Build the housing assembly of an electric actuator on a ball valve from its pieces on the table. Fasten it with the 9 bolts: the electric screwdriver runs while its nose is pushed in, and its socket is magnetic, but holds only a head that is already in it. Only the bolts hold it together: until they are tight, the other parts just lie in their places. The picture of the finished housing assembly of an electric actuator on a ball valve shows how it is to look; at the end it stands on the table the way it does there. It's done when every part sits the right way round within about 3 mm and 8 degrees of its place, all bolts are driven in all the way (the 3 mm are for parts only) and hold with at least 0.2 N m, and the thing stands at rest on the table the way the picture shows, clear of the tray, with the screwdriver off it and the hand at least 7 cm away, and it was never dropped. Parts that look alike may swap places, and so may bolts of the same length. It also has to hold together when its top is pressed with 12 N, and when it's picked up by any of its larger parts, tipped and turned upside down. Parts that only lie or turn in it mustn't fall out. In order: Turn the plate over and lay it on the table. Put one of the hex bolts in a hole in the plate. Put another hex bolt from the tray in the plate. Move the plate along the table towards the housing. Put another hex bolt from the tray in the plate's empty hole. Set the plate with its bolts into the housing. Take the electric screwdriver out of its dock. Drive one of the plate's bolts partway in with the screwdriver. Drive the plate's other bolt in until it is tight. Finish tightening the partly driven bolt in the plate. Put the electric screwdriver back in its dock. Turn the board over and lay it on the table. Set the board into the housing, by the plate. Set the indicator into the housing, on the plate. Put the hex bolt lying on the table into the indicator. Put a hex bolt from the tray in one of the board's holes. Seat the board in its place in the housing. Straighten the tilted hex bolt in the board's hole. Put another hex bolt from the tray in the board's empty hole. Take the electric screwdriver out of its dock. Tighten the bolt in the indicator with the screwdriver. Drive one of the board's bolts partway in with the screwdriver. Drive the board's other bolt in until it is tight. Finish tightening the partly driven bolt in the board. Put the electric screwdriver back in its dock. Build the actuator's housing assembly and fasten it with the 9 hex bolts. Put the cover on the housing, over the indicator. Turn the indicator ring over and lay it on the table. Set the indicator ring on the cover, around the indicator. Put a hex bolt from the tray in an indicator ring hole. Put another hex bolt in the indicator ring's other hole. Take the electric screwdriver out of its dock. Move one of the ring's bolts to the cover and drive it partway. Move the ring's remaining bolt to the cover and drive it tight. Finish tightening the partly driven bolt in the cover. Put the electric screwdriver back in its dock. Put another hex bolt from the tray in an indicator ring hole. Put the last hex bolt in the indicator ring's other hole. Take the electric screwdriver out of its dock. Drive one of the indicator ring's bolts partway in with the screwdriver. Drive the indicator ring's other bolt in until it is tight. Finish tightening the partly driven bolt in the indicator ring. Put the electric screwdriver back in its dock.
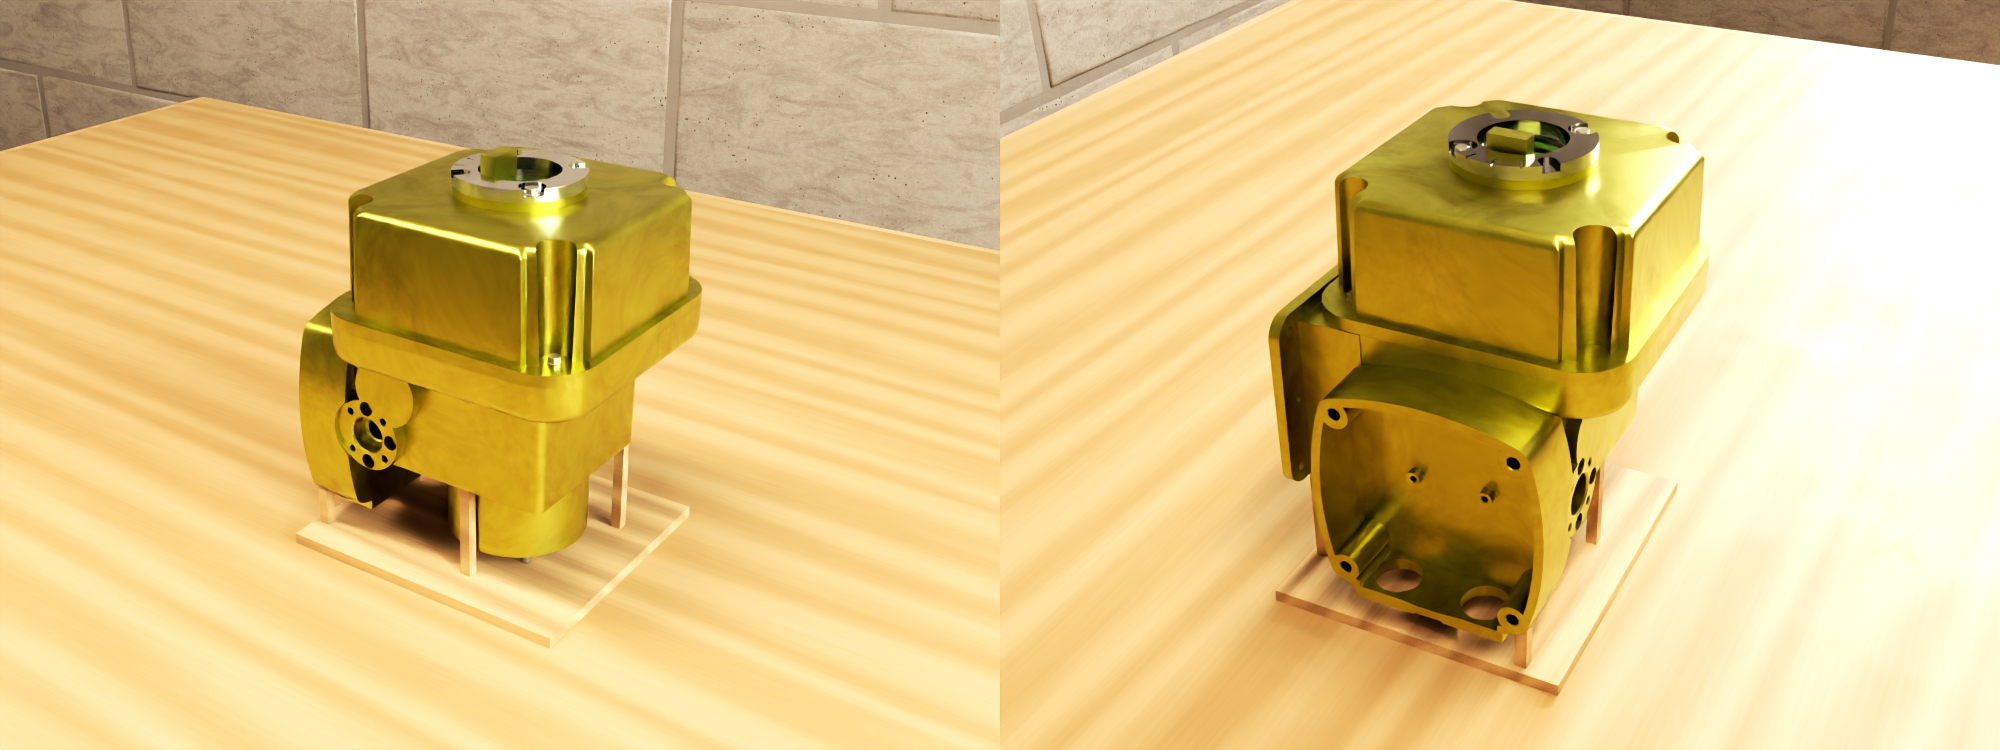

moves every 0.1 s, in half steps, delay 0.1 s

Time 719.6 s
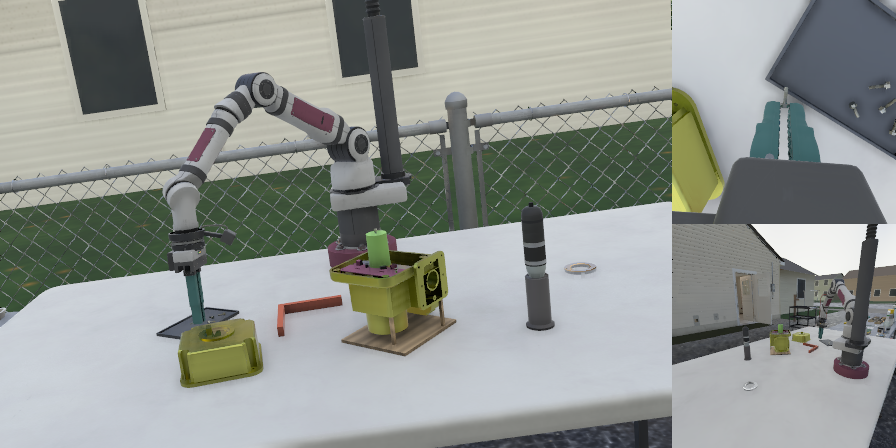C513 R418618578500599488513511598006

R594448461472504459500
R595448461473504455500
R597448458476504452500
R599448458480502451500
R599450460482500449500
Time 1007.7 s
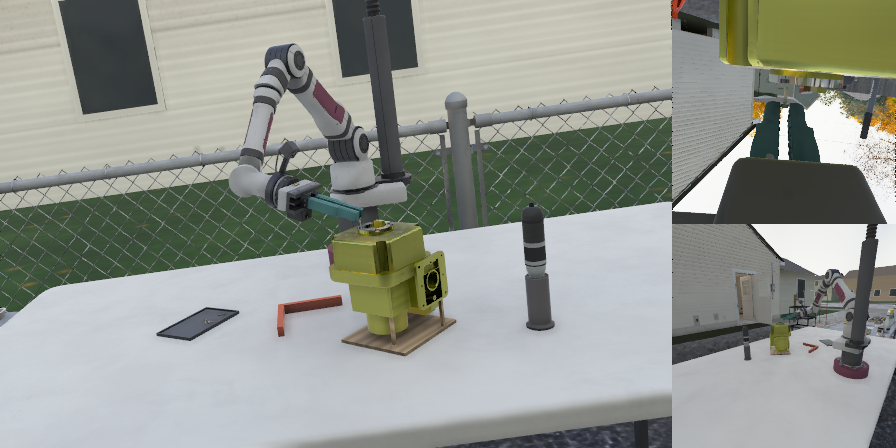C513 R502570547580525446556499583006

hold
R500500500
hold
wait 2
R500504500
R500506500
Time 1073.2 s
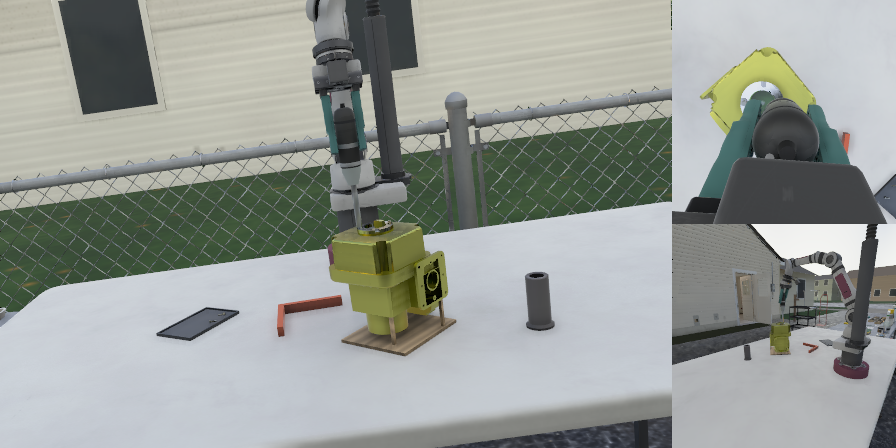C513 R501541546502595469400500494036

R500498500500496500500
R502498500500482500500
R502498501500470500500
R502498501500466500500
R502498501500464500500
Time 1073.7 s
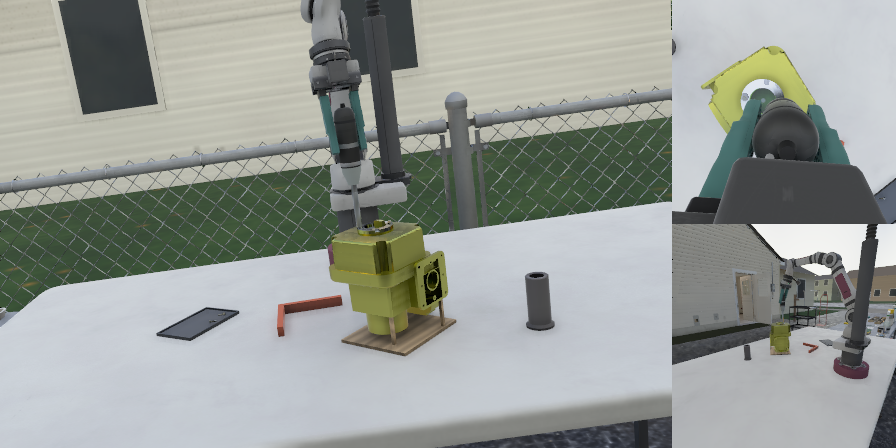C513 R501541546508595470403501475036

R502498501500464500500
R502498500500468500500
R502496500500482500500
R500492500
R500488500
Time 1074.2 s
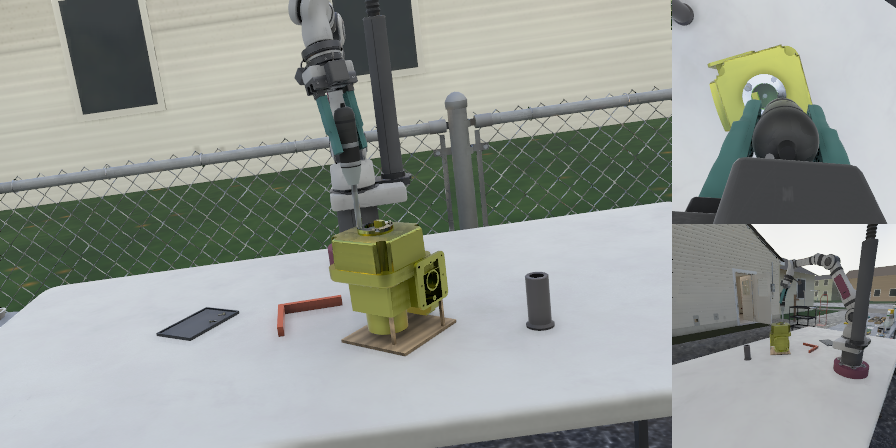C513 R502541546515595473411501454036

R500486500
R500484500
R498484500
R495486503
R492488508
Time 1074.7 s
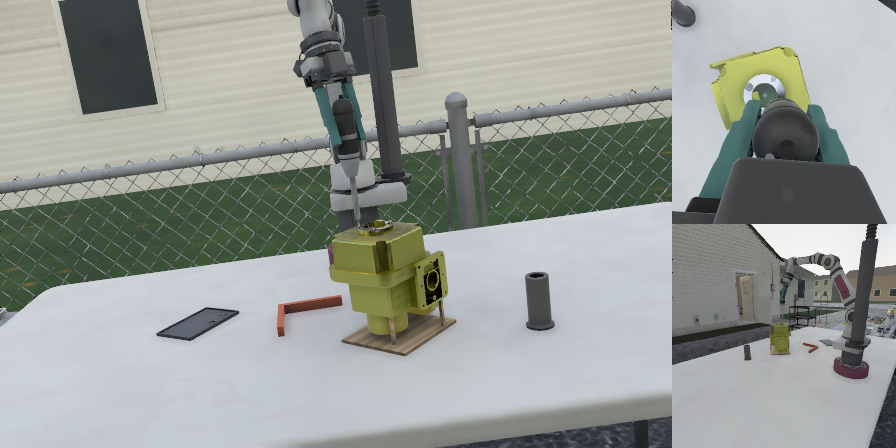C513 R502538546515595473411501454036

R484490510
R482492510
R484496510
R488498509
R493498506
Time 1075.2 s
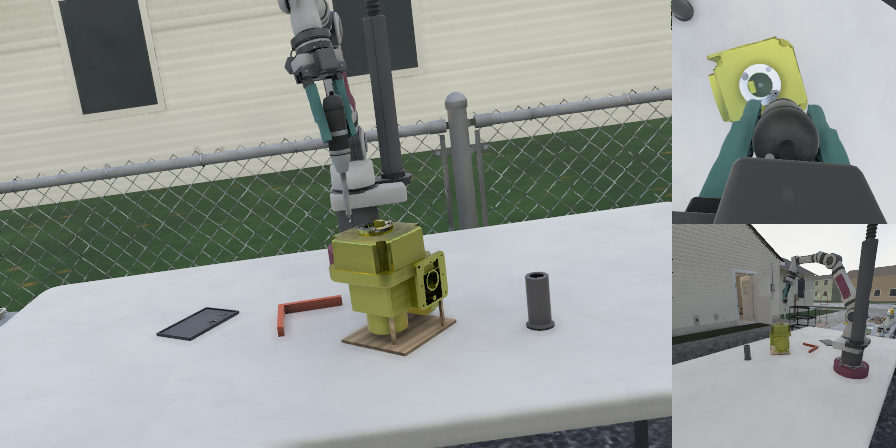C513 R498536549515595473411501454036

R497498503
hold
hold
hold
hold
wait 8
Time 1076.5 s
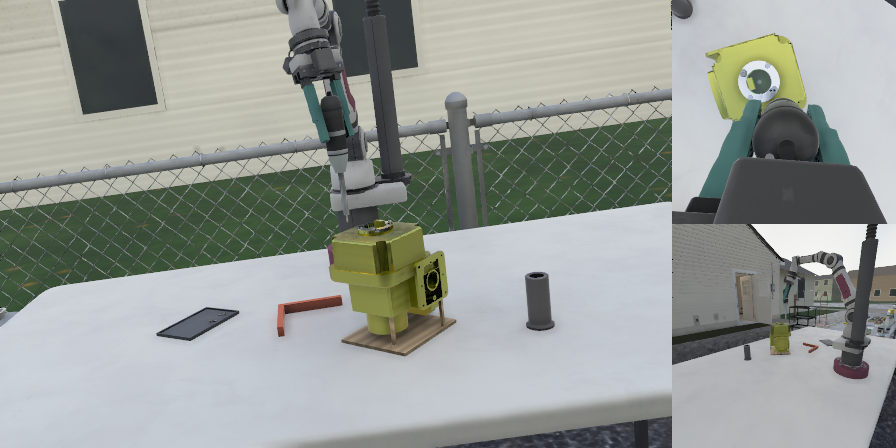C513 R497536549515595473411501454036

R498496499500504500500
R493496498500510500500
R486498493500520500500
R479500489500530500500
R474508488500536502500
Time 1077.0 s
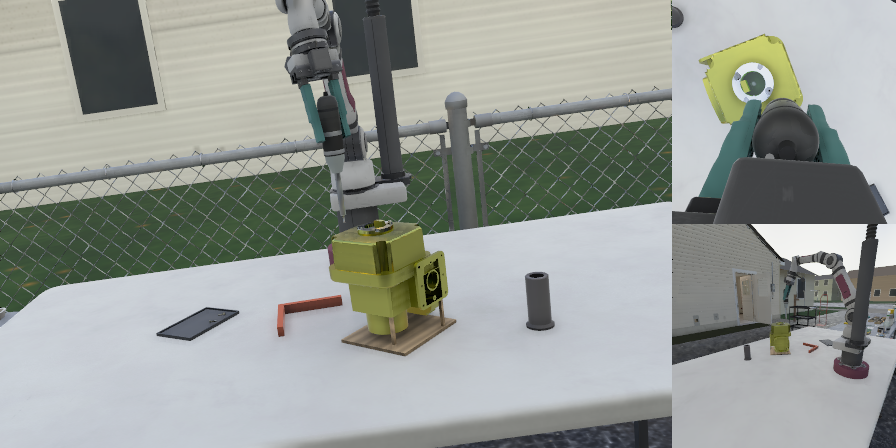C513 R495536548512595472406501465036

R470520487500540502500
R474530488500534500500
R482538492500524500500
R491542496500514500500
R498542499
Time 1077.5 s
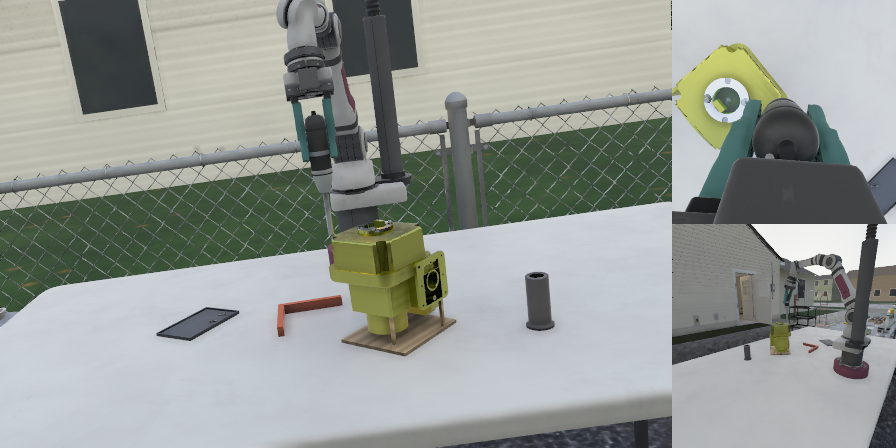C513 R488545545502595470400500495036

R500538502
R500532502500500500500
R502522501
R500512500
R500504500
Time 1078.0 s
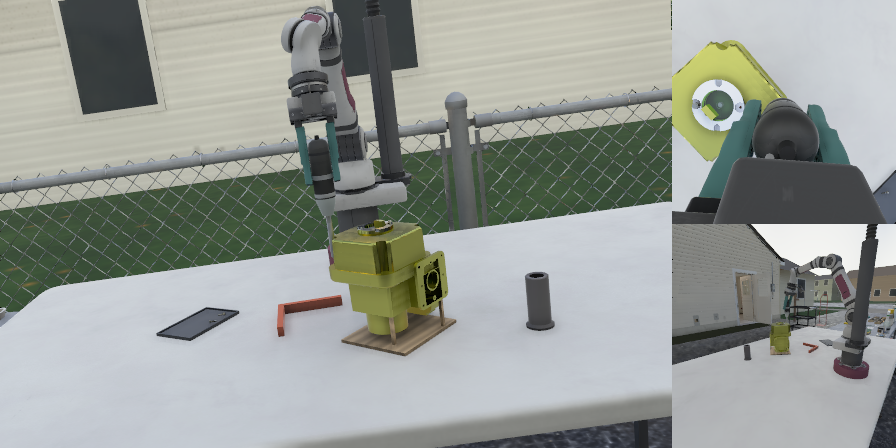C513 R488554545502595469400500495036

hold
hold
hold
hold
hold
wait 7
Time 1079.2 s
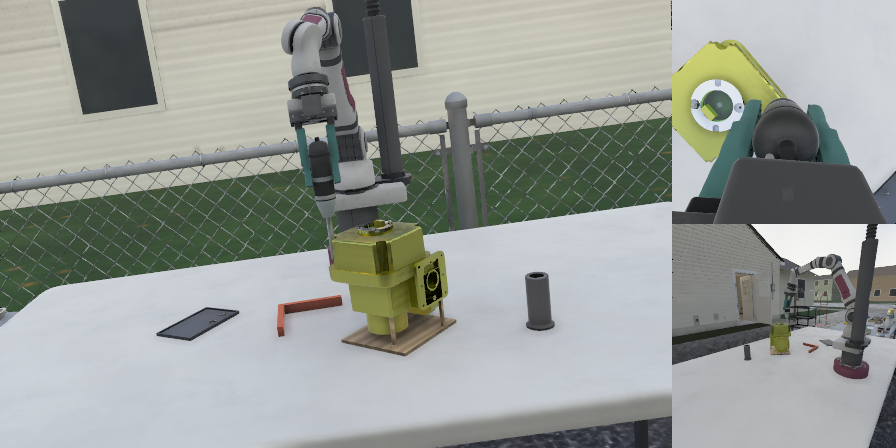C513 R488554545502595470400500495036

hold
hold
hold
hold
hold
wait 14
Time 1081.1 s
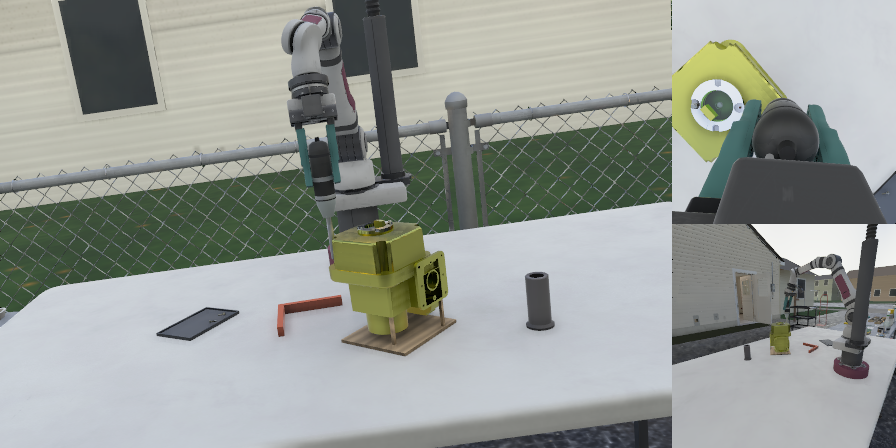C513 R488554545502595470400500495036

hold
hold
hold
hold
hold
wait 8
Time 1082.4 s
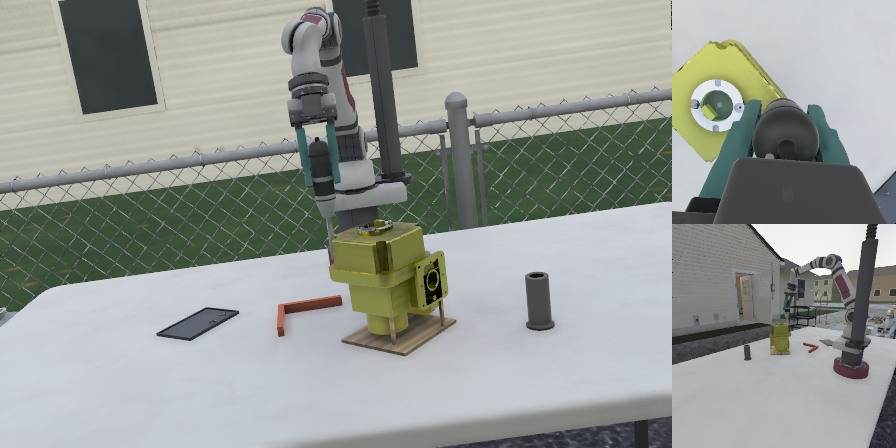C513 R488554545502595470400500495036

hold
hold
hold
hold
hold
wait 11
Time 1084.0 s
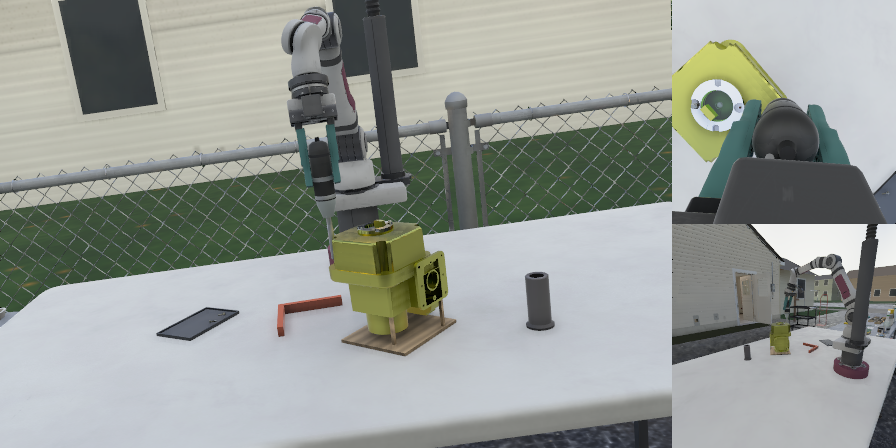C513 R488554545502595470400500495036

hold
hold
hold
hold
hold
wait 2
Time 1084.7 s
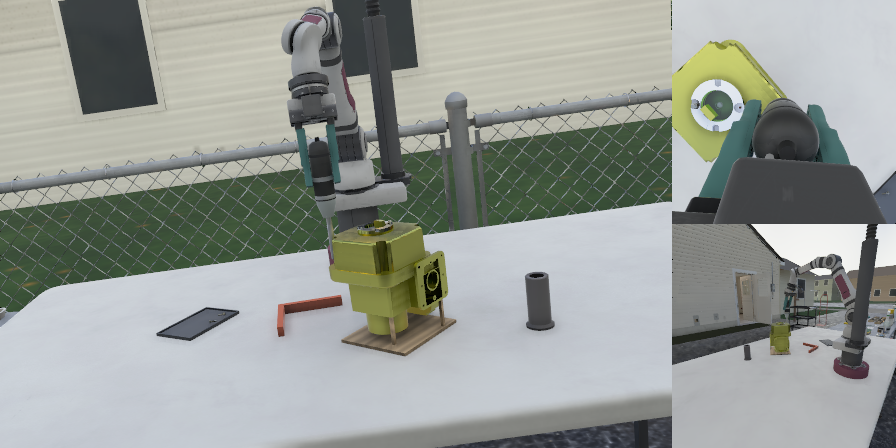C513 R488554545502595470400500495036

hold
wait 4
R500500502
R501500504
hold
hold
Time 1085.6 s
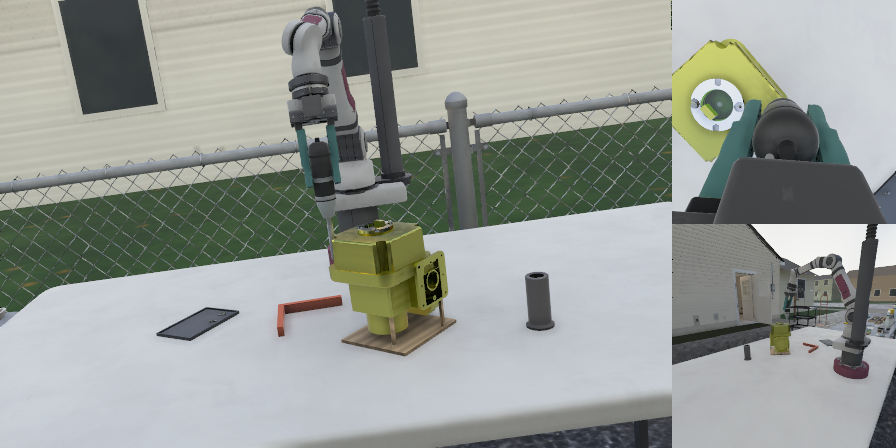C513 R489554545502595470400500495036

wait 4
R500500500
R500502500
R500504500
hold
R500500502
